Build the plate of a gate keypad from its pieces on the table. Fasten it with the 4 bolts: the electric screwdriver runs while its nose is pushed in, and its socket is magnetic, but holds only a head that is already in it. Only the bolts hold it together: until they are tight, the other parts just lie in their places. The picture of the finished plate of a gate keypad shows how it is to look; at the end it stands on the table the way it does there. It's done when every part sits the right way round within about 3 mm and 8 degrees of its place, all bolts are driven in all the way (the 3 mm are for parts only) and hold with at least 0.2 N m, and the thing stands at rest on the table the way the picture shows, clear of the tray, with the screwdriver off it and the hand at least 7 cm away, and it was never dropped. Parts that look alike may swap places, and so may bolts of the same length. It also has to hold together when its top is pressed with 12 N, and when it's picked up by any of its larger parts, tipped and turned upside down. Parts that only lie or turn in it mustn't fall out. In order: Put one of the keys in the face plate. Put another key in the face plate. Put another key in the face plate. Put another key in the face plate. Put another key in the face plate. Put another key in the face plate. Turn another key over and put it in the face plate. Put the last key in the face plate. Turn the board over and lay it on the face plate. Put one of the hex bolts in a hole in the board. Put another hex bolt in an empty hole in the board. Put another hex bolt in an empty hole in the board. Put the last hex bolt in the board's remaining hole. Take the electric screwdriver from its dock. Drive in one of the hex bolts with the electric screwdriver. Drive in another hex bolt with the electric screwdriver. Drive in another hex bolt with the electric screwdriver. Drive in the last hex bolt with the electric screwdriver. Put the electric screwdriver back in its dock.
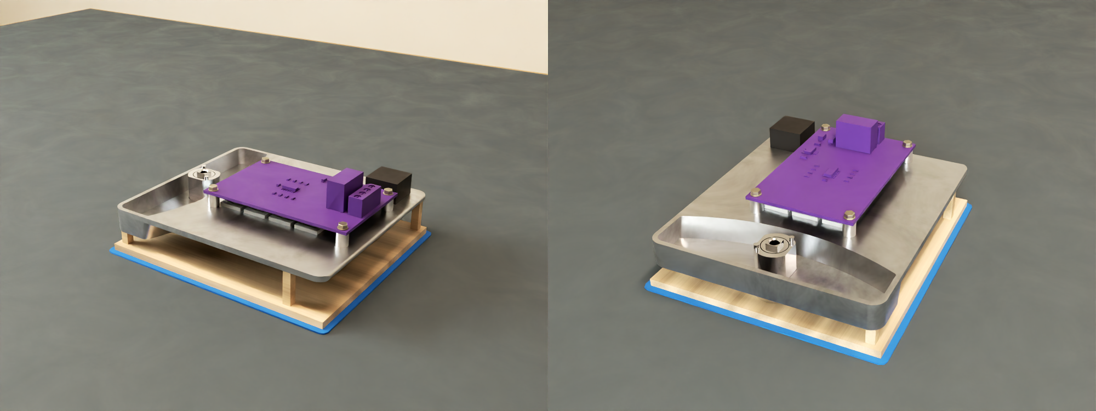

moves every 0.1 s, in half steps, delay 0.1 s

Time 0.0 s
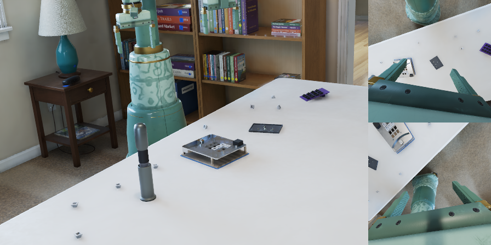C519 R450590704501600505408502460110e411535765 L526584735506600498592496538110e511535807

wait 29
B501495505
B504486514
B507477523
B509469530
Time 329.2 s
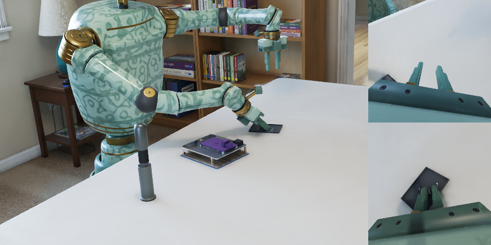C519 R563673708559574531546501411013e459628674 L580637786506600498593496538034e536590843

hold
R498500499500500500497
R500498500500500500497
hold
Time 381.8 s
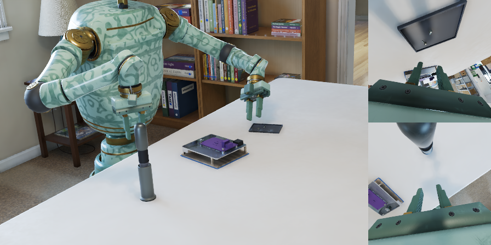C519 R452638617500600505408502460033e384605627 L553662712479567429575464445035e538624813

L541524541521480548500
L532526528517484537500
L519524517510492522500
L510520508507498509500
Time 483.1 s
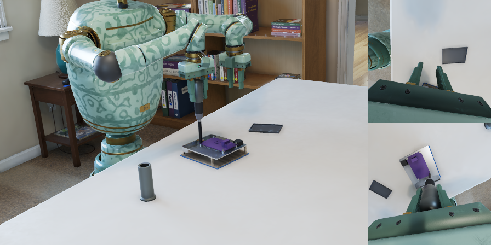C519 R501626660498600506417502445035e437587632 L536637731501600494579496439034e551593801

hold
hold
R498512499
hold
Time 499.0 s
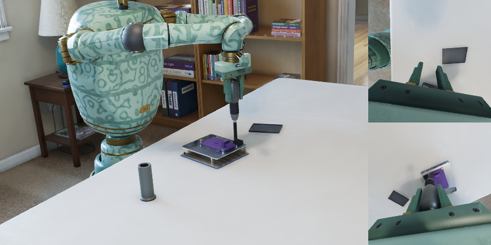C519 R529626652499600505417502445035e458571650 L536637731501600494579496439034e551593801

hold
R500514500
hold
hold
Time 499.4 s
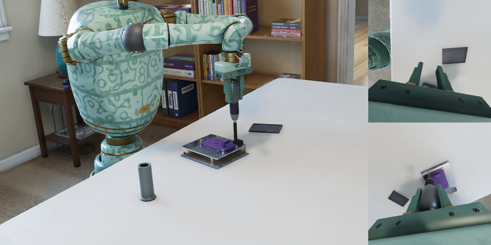C519 R529626652499600505417502445035e458571650 L536637731501600494579496439034e551593801

R501512498
hold
hold
R500512500
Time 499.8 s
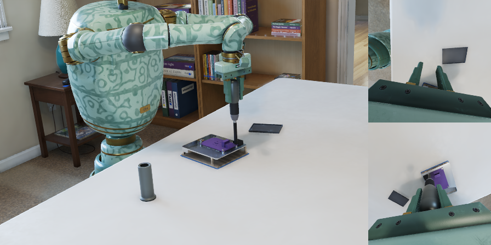C519 R529626652499600505417502445035e459571650 L536637731501600494579496439034e551593801

hold
R500514500
hold
hold
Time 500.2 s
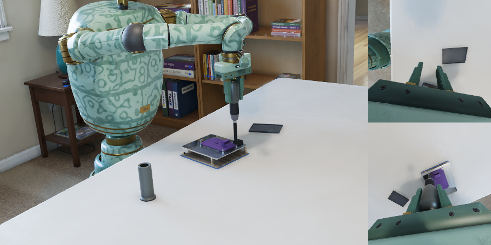C519 R529627652499600505417502445035e459571650 L536637731501600494579496439034e551593801

hold
hold
hold
hold
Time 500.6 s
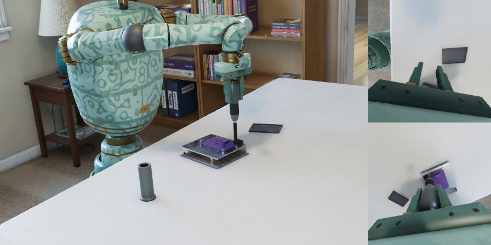C519 R529627652499600505417502445035e459571650 L536637731501600494579496439034e551593801

hold
hold
R500514500
hold
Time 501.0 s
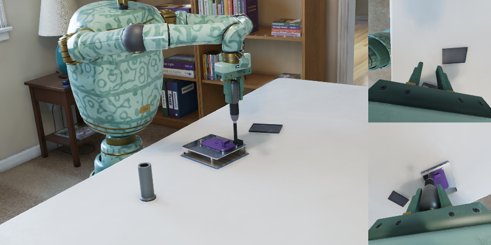C519 R529627652499600505417502444035e458571650 L536637731501600494579496439034e551593801

hold
hold
hold
hold
Re499562487
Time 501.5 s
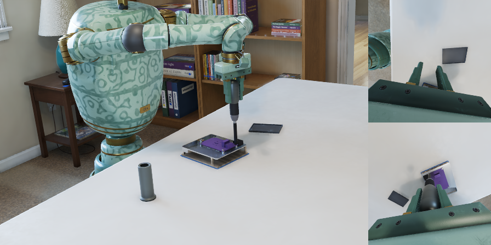C519 R529627652499600505417502445035e458571650 L536637731501600494579496439034e551593801

hold
R500514496
hold
hold
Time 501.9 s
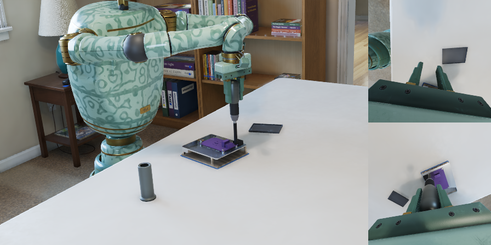C519 R529627652499600505417502445035e459578649 L536637731501600494579496439034e551593801

hold
hold
hold
hold
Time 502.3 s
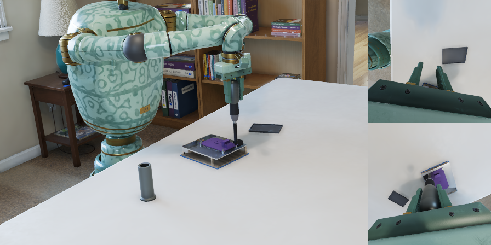C519 R529627652499600505417502445035e459578649 L536637731501600494579496439034e551593801

hold
hold
hold
hold
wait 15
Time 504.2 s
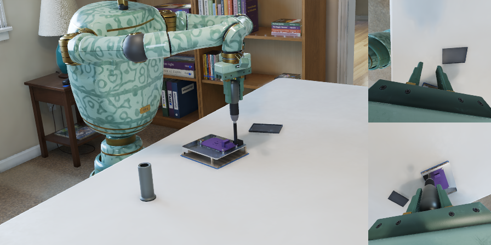C519 R529627652499600505417502445035e459578649 L536637731501600494579496439034e551593801

R500510500
R500502500
R500490500
R500478500
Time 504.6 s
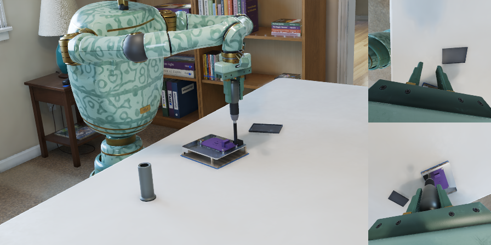C519 R529626652499600505417502445035e459577649 L537637731500600494579496439034e551593801

R500474500
R500472500
R497482501
hold
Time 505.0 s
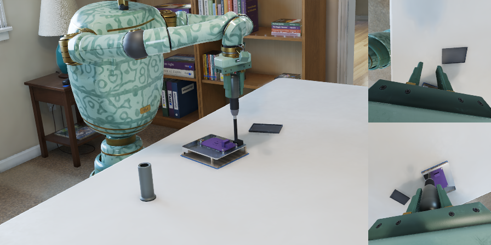C519 R529621652499600505417502445035e459575649 L537637731500600494579496439034e551593801

hold
hold
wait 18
R497494501
R490486494
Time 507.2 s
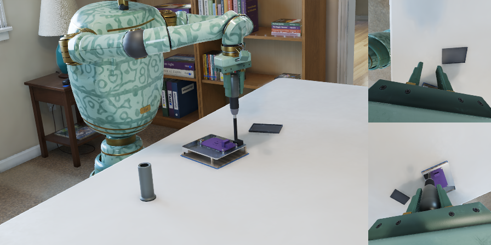C519 R529621652499600505417502445035e459575649 L537637730500600494579496439034e551593801

R478474480500502500500
R457468463500508500500
R435470447500514500500
R425474436500520500500
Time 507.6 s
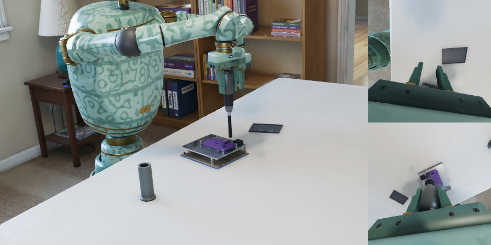C519 R521616645500600505414502449035e450572642 L537637731500600494579496439034e551593801

R424478434500522500500
R424480434500524500500
R422482433500526500500
R419484429500526500500
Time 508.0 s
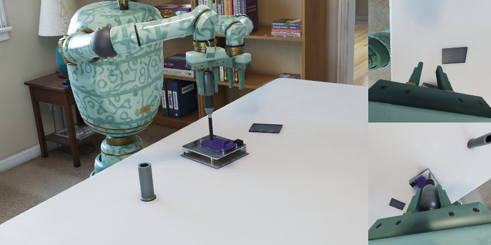C519 R504612631501600505406503465035e433569631 L537637731500600494579496439034e551593801

R417484429502526501500
R420484432501526503500
R423482431499526502500
R421484430500526500500
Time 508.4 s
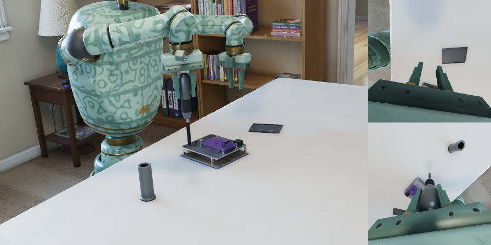C519 R487609616502600505401502484035e417567626 L537637730500600494579496439034e551593801

R419486429500526500500
R419486429500524500500
R420486432498522499500
R428488438498520499500
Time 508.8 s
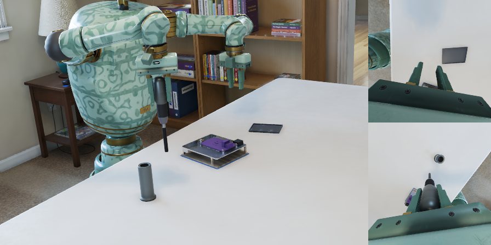C519 R470607601503600504400503502035e403568624 L537637730500600494579496439034e551593801

R438490446500516500500
R455496462499510502500
R472500478
R485500489500502500500
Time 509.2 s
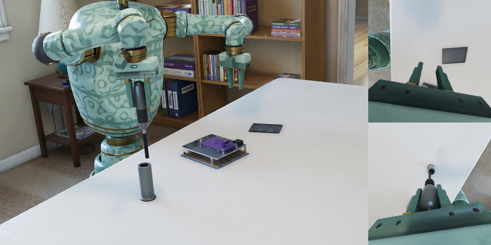C519 R460606592503600504401503510035e397569624 L536637730500600494579496439034e551593801

R491498496
hold
hold
R500496500
hold
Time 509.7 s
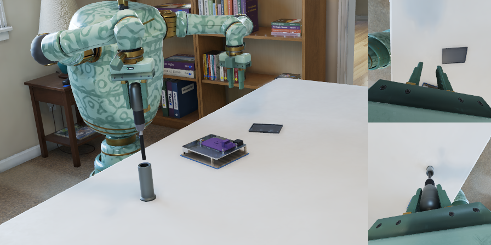C519 R458607592503600504401503511035e396569624 L537637730500600494579496439034e551593801

hold
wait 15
R499498502
R498510504
R498528504
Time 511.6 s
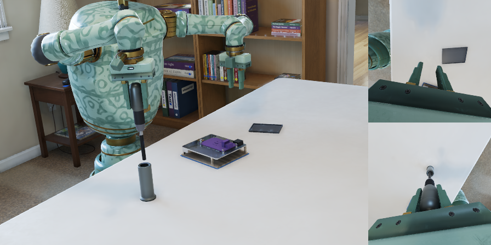C519 R458608592503600504401503511035e396570624 L537637730500600494579496439034e551593801

R497546501
R497556501
R497562501
R499566502
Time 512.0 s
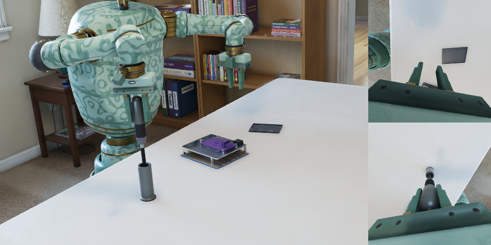C519 R458620592503600504401503511035e394575623 L536637730500600494579496439034e551593801

R500560504
R498550506
R498536504
R499524502
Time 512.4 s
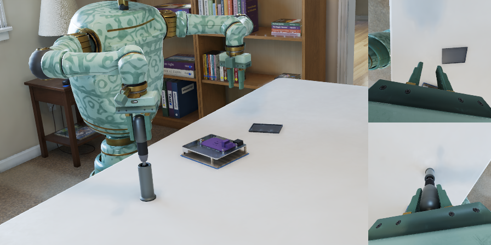C519 R458632592503600504401503511035e393580622 L536637730500600494579496439034e551593801

R500512500
R500504500
hold
hold
